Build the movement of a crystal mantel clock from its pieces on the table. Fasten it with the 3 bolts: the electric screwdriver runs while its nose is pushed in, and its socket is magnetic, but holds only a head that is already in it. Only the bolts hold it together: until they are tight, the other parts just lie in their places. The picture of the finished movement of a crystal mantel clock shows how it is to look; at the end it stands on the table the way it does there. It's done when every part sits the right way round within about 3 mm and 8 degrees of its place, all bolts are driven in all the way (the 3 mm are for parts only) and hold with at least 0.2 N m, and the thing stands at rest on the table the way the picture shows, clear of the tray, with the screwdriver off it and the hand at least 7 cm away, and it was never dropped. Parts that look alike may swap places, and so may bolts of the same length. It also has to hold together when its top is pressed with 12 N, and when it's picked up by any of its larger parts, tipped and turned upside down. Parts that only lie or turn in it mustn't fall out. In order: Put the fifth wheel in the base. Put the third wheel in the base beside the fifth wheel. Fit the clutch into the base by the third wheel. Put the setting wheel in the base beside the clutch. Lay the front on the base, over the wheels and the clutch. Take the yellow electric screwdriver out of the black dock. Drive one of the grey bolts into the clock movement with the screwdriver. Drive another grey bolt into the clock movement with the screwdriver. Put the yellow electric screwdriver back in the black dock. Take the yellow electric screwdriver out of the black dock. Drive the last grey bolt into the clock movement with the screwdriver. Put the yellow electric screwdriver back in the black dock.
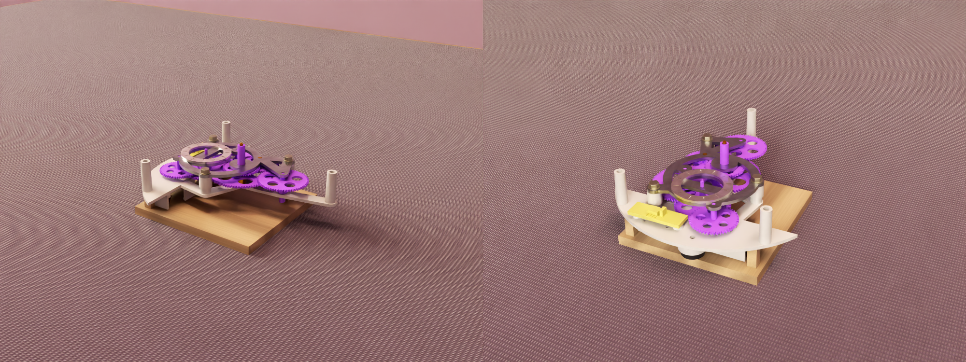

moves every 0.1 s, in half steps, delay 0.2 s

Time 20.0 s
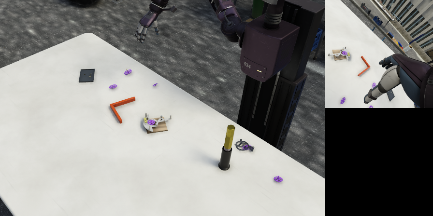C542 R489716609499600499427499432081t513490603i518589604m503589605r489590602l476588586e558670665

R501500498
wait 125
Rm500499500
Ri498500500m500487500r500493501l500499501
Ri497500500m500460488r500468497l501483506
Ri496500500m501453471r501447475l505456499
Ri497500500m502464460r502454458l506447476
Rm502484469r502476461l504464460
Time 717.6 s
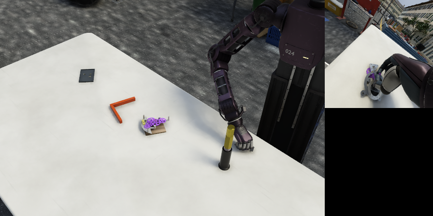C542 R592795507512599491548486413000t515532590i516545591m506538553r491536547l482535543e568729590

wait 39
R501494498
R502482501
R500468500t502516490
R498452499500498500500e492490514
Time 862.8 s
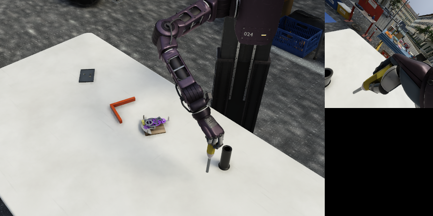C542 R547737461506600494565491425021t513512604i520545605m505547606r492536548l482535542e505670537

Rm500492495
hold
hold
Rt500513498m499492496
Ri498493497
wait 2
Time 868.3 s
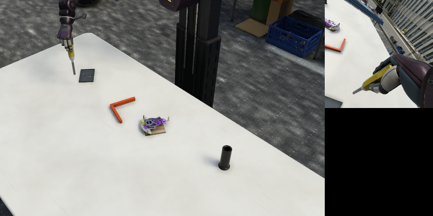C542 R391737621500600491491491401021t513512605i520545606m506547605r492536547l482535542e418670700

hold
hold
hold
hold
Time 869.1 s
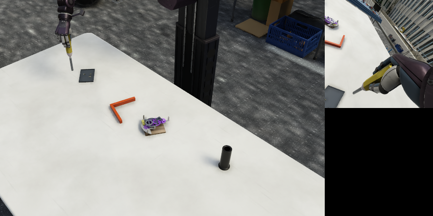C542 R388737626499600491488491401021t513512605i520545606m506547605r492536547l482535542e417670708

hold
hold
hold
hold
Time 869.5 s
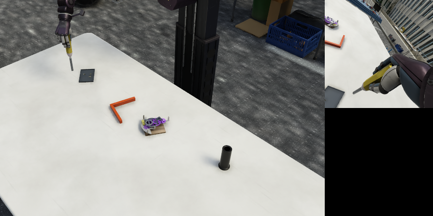C542 R388737626499600491488491401021t513512605i520545606m506547605r492536547l482535542e417670708

hold
hold
hold
hold
Rt501512498
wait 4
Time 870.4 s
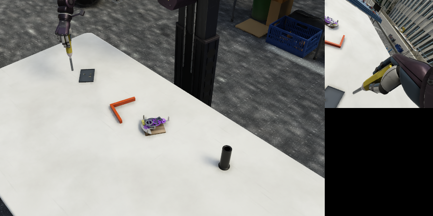C542 R388737626499600491488491401021t513512604i520545606m506547605r492536547l482535542e417670708

hold
hold
hold
hold
hold
hold
Ri499495498
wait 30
Re502522508
Re504538512
Re506546513
Re507544511
Rm499492496e508546510
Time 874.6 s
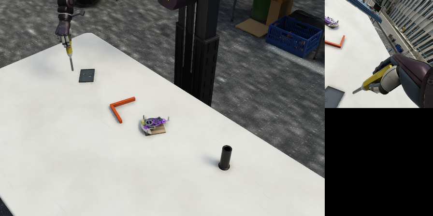C542 R388737626499600491488491401021t513512604i520545605m506547605r492536547l482535542e417674709

Re510548506
Re511548505
Re512548500
Re513544498
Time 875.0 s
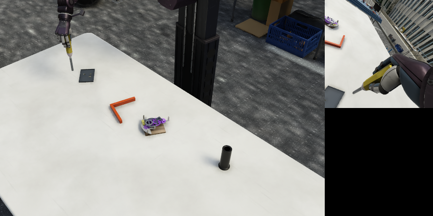C542 R388737626499600491488491401021t513512604i520545605m505547605r492536547l482535542e419683711

hold
hold
hold
hold
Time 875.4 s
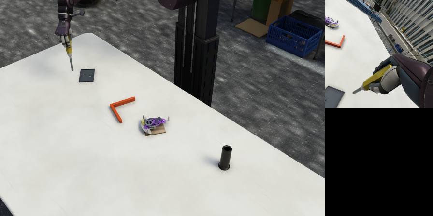C542 R388737626499600491488491401021t513512604i520545605m505547605r492536547l482535542e421691711

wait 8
R503500502
R504510512499502497500
R505522522
R504532528498504496500
R504536524498504496500
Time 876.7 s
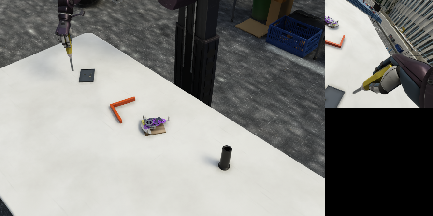C542 R388738627500600491488491401021t513512604i520545605m505547605r492536547l482535542e421691711

R502538515
R501534506
R503528499
R506518499
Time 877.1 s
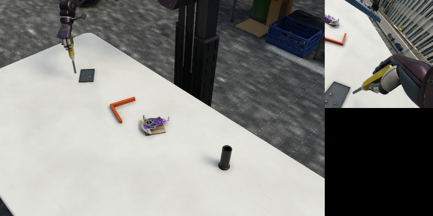C542 R389745631502599490485490402021t513512604i520545605m505547605r492536547l482535542e423695715

R504508500
hold
hold
R503496499
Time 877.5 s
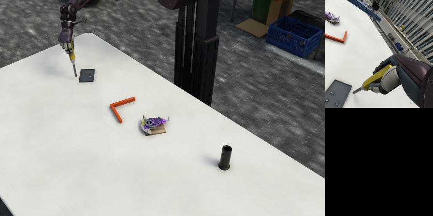C542 R389750631502599490485490402021t513512604i520545605m505547605r492536547l482535542e424697714

hold
hold
hold
hold
Rt500512498
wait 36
Rt499512499
hold
hold
Rt500512498
Rt501512498
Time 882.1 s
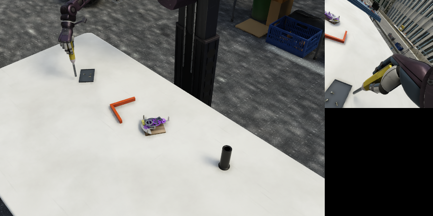C542 R389750632502599490485490402021t512512604i520545605m505547605r492536547l482535542e424697714

hold
hold
hold
hold
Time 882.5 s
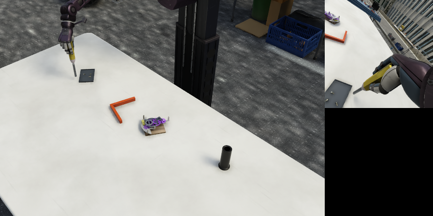C542 R389750632502599490485490402021t512512604i520545605m505547605r492536547l482535542e424697714

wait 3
R507496500
R520496503
R532496506
R541498509
R546498510
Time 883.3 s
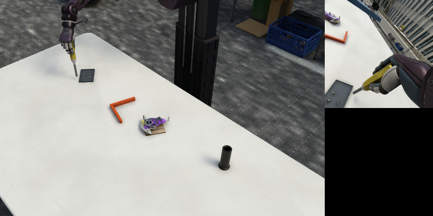C542 R391750632502599490485490402021t513513604i520545605m505547605r492536547l482535542e424697715

R547498508
R542498508
R537500509
R529500506499500502500
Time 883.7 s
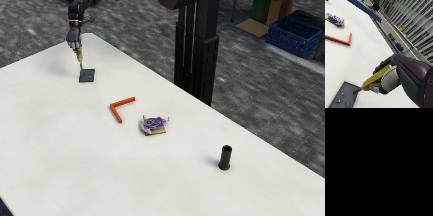C542 R399750634502599490485490402021t513512604i520545605m505547605r492536547l482535542e425697720

R521504504
R513506501
hold
hold
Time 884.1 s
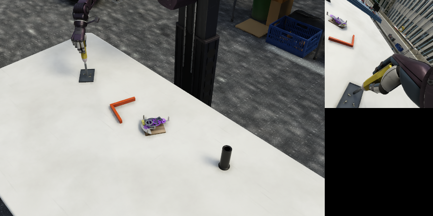C542 R404751635501599489485490402021t513512604i520545605m505547605r492536547l482535542e426697723

Rt501512498
hold
hold
hold
hold
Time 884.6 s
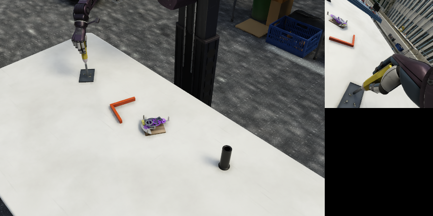C542 R404751635501599489485490402021t513513604i520545605m505547605r492536547l482535542e426698724

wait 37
Rt501512499
hold
hold
hold
hold
Rt501512498
hold
hold
hold
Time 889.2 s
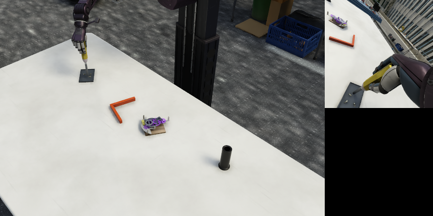C542 R404751635501599489485490402021t513513605i520545605m505547605r492536547l482535542e426698724

hold
R504498500
R509498501
R512496503
R514496504
R513496506
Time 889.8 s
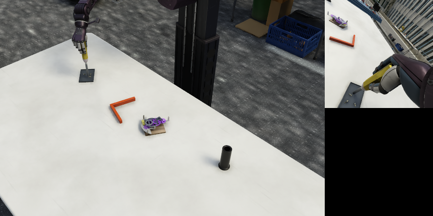C542 R405751635501599489485490402021t513513604i520545605m505547605r492536547l482535542e426698724

R513498506
R511500505
R511500502
R506500501
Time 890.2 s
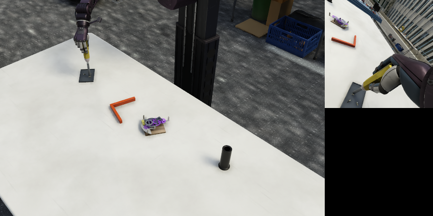C542 R407751636501599489485490402021t513513604i520545605m505547605r492536547l482535542e427697725

R504500500t500512498
R503502499
R503502499
R503502499
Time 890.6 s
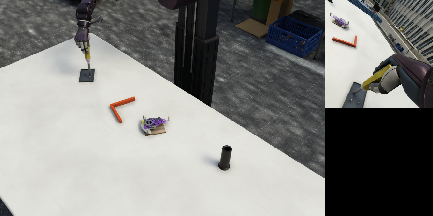C542 R407752637501599489485490402021t513513604i520545605m505547605r492536547l482535542e427698726

R503502499
hold
R503500499
R503500499
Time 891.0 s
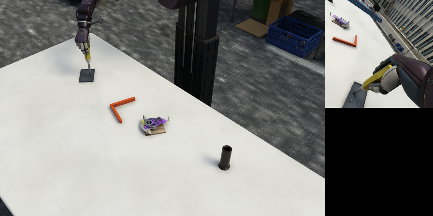C542 R407753637501599489485490402021t513513604i520545605m505547605r492536547l482535542e427698726

R503498499
hold
hold
R503496499
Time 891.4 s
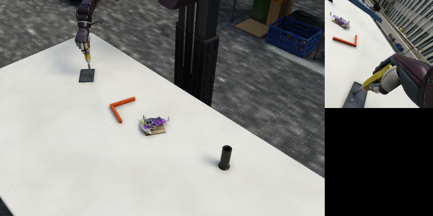C542 R408753637501599489485490402021t513513604i520545605m505547605r492536547l482535542e427698726

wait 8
R503498499
R504498498
R506498499
R504498500
R502498504
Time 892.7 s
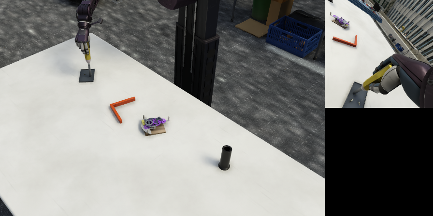C542 R408753636501599489485490402021t513513604i520545605m505547605r492536547l482535542e427698726

R499498502
R498498499
R500498496
R503498495
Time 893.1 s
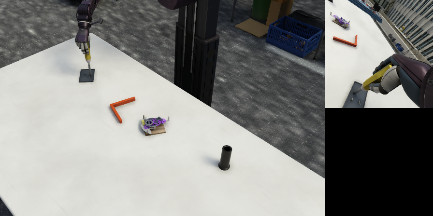C542 R407753637501599489485490402021t513513604i520545605m505547605r492536547l482535542e427698726

R504498498
R504498500
hold
hold
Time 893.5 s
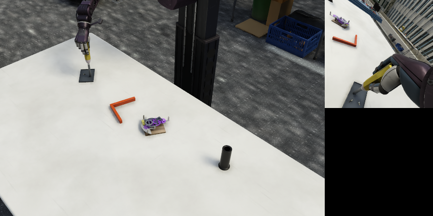C542 R407753636501599489485490402021t513513604i520545605m505547605r492536547l482535542e427699725

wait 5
Re515530502
hold
hold
R502498501
